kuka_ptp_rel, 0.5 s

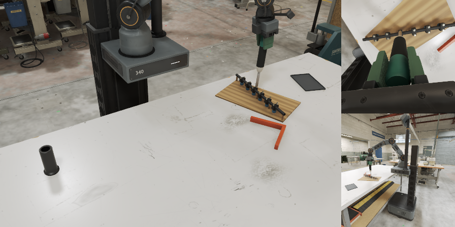R joints -45 32 90 7 50 139, 423 384 240, 3 17 -98, 99 -16 0, 30. Torso joints 525. Base. Camera 1267 -544 732, -71 42 -57, 51 86 -1

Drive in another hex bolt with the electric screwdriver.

PTP_REL {A1 -0.04, A2 0.25, A3 -0.18, A4 0.00, A5 -0.07, A6 0.03}
GRIP(0.0)
